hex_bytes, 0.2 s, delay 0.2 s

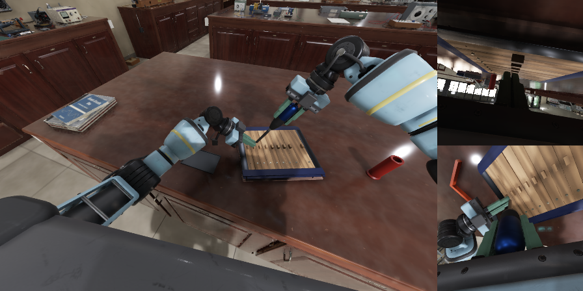R 217 315 393, -42 91 4, 85 40 -35, 35. L 140 456 401, 81 58 -9, 11 0 99, 2. Base. Head 12 50. Camera 522, 0 76 65, 100 0 0

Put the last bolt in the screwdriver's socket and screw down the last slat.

8017FB811800800800C628038087FF7FD80A7FAF83800800800800800
